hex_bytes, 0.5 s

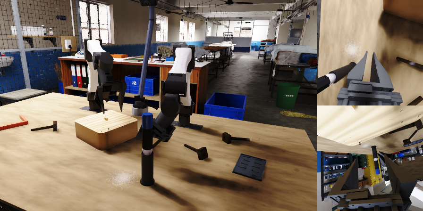R -194 307 894, 35 67 -66, 88 1 48, 74. L -68 360 746, -55 83 -10, 40 37 84, 15. Camera 1220, 0 30 95, 100 -2 0

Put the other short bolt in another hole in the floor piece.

8008008008008008000352FB80170F8493FA8EACBB
